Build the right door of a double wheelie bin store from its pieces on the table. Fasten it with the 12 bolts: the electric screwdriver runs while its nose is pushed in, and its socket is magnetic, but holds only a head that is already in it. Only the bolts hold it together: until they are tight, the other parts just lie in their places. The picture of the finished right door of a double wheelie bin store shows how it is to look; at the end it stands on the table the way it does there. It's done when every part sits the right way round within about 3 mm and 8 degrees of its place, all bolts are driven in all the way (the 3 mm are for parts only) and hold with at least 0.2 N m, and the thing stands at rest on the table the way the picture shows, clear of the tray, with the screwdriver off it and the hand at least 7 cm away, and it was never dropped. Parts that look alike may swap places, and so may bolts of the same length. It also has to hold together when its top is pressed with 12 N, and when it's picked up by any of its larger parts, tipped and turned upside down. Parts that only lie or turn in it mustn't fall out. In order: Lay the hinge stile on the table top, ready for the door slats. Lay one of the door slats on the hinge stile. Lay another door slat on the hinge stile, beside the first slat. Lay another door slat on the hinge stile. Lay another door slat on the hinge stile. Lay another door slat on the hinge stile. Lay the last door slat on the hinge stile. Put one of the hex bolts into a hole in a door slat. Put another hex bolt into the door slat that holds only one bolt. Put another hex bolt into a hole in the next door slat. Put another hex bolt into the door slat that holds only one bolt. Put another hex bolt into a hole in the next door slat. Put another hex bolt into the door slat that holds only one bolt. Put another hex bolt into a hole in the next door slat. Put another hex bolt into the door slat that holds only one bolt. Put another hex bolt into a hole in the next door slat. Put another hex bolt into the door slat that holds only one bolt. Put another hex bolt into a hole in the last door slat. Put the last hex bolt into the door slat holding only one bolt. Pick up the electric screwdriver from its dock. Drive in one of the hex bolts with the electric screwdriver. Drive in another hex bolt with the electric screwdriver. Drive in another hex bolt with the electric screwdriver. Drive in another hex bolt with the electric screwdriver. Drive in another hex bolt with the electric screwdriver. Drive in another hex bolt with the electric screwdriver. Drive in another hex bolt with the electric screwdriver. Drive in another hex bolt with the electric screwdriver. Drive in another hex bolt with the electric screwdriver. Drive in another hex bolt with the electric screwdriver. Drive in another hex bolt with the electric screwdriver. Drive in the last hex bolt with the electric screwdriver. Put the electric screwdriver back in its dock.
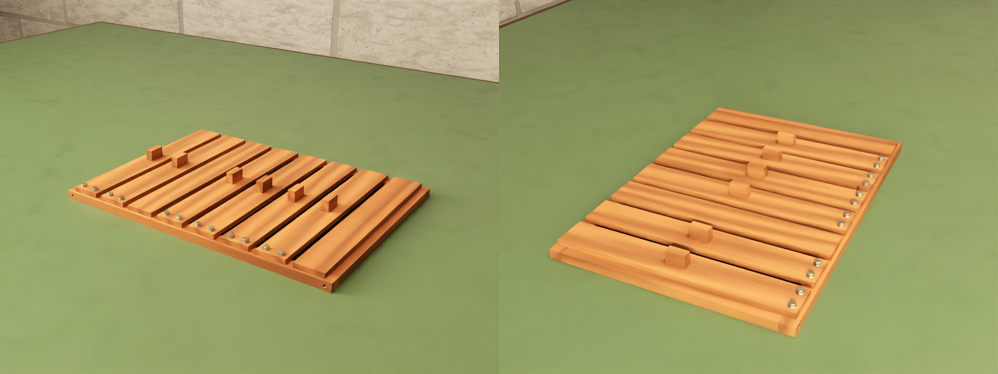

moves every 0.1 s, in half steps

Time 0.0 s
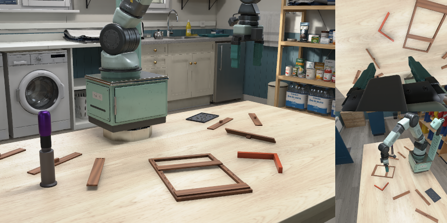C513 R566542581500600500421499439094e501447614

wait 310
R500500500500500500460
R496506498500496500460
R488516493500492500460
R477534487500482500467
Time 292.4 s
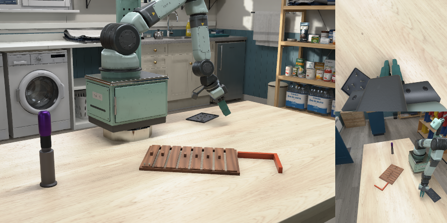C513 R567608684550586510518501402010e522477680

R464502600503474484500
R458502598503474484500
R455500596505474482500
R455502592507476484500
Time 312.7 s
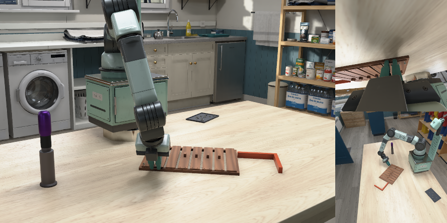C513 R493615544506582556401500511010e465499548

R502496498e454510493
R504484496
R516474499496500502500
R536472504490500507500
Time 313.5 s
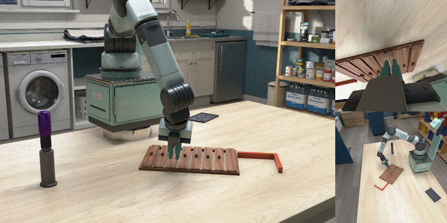C513 R510608549497590543401491512010e477488554

R579494549479502511500
R577496552481502509500
R577498558482502507500
R574500566482502505500
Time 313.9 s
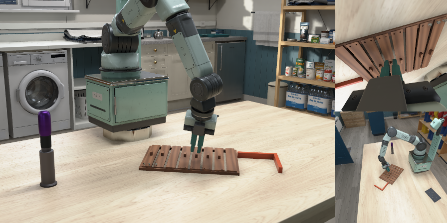C513 R527607561491595530402486515010e496482565

R570502570484502505500
R568502570484502505500
R568502576486502503500
R560504577488504503500e564494568
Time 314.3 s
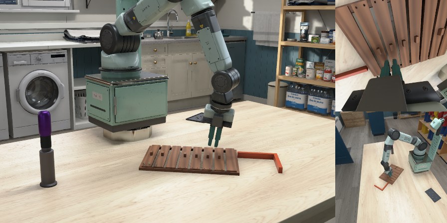C513 R542608577488598518403485518010e513479580

R556504581488504503500
R551502583488502503500
R544500581488502503500
R541500588488502501500
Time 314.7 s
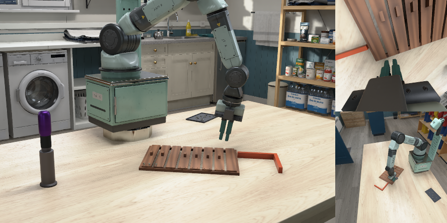C513 R553608595486599509404484522010e526478597

R539500592490504503500
R533500590490504503500
R529500592490502503500
R525500592490502505500
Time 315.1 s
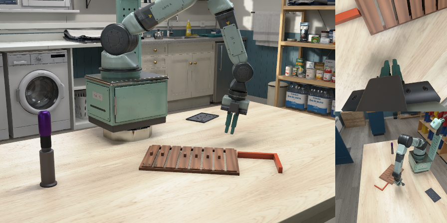C513 R561608615484599501405484525010e534478618

R517502591490504505500e519508587
R509504595488502505500
R503504596488502505500
R496500600488502507500
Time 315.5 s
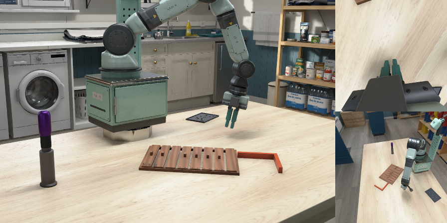C513 R563609635480598493406483529010e537480638

R492500600486502507500
R490502600484502507500e493516596
R485502591482502507500
R479500593482502505500
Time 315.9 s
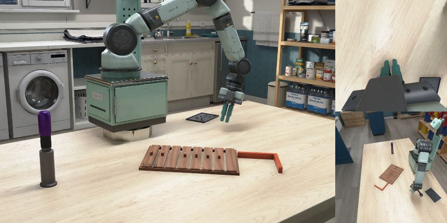C513 R561609657474595481407482533010e535483660

R473500597480502505500
R471498593478502505500
R467496592476500505500
R463496586474500505500
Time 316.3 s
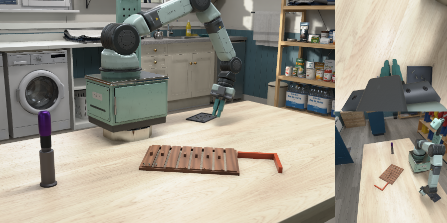C513 R554609677471589466408485537010e528489681

R457498584474500505500
R451500579472500502500e460542574
R450502573470498500500
R448510571468498498500
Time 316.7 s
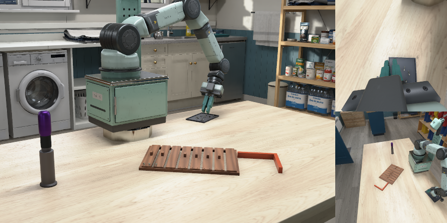C513 R544608695470580447408492539010e519498698

R452514563472498496500
R465510544480498497500
R481506525488498499500e491526514
hold
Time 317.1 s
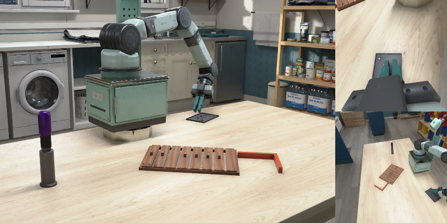C513 R536611705473571435408500539010e512508707

hold
hold
hold
hold
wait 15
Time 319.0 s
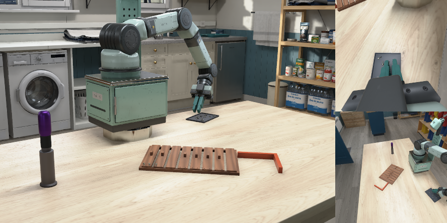C513 R536611705473570434408500538010e513508707

R500506502
R500514504
R500520504
R500520502502500498500
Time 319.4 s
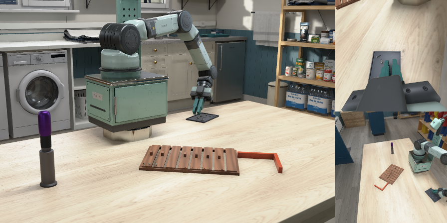C513 R536614706473570434408500538010e513511707

R498518500
R500512500
R502510500
R502506498
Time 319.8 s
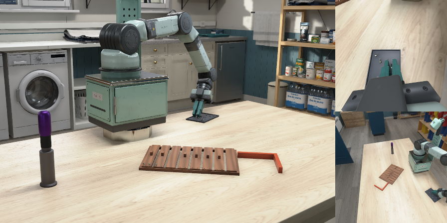C513 R536617706473571435408500539010e513513707

R500504498
R500502500500500500490
hold
hold
hold
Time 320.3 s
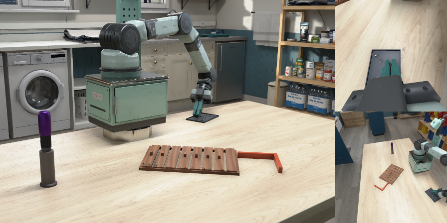C513 R536617706473571435408500539006e513513707

hold
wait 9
R500496500
R504490496
R511480489502500504500e502482494
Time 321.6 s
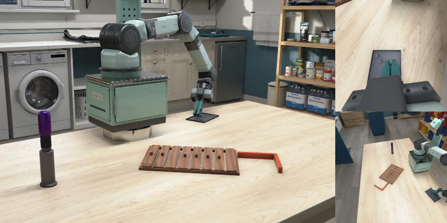C513 R537615705473571435408500538006e513512707

R521472475506502508500e509474486
R535468456511504513500
R543472440515504519500
R546478426517504521500
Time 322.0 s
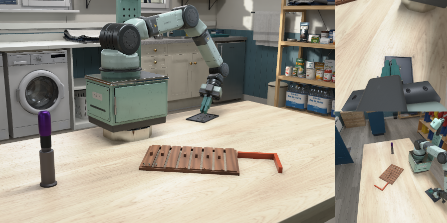C513 R545609695463573442409485540006e519506700

R545486420519506519500
R541494416521506517500
R539498412523504517500
R535500410523502515500
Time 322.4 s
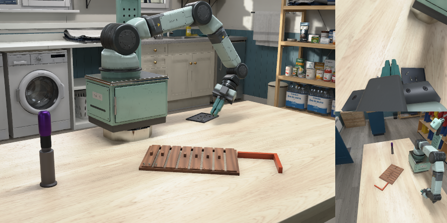C513 R554608676451575456414467539006e532502684

R529500409523504513500
R523500409525504511500
R521500405526504509500
R517502405526502509500
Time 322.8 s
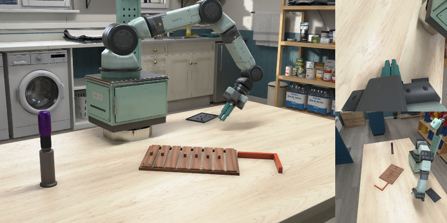C513 R559608655443577472419452534006e540499664

R515504403526502507500
R512504398528504506500
R505502402528504504500
R499502406526502501500
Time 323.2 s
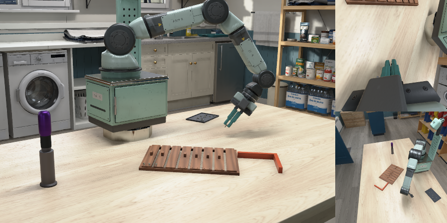C513 R561608633439579490422443525006e545499643

R493500405526502499500
R487498405526502497500
R481496403526504495500
R477496407526502493500
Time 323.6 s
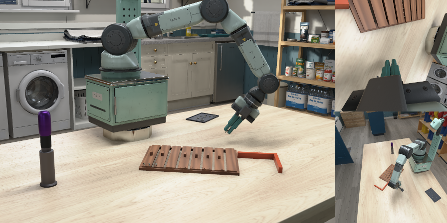C513 R557608613441580508421441514006e543497621

R475494406527502491500
R473494404525502489500
R469496406525502489500
R459498412523502487500e453496403
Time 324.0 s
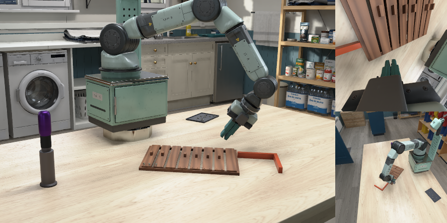C513 R551607592448582525416445504006e536495600

R451500417523502485500
R446502419521502485500
R444502421519502483500
R440502427519502481500
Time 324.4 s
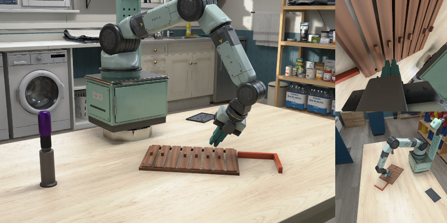C513 R539607574458583538410456497006e524494581

R434500428517502481500
R432498430515502479500
R430498432513502477500
R426502434513502477500
